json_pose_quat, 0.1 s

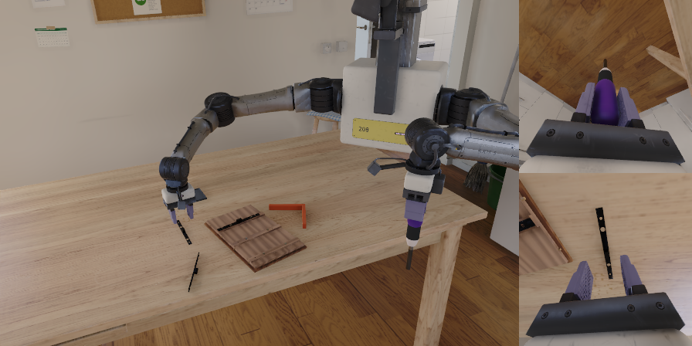R 529 -532 69, -1 0 -100, 84 -55 -1, 46. L 530 185 276, 0 -1 -100, -100 -2 0, 34. Base. Camera 1384 286 763, -77 -46 -43, -49 87 -4
{"right": {"position": [0.529, -0.532, 0.069], "rotation": [0.003, -0.879, -0.477, 0.002], "gripper": 0.046}, "left": {"position": [0.530, 0.185, 0.276], "rotation": [0.003, 0.715, -0.700, 0.004], "gripper": 0.034}, "base": [0.000, 0.000, 0.000]}

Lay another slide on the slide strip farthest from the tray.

{"right": {"position": [0.527, -0.540, 0.067], "rotation": [0.003, -0.888, -0.460, 0.002]}, "left": {"position": [0.530, 0.185, 0.277], "gripper": 0.001}}
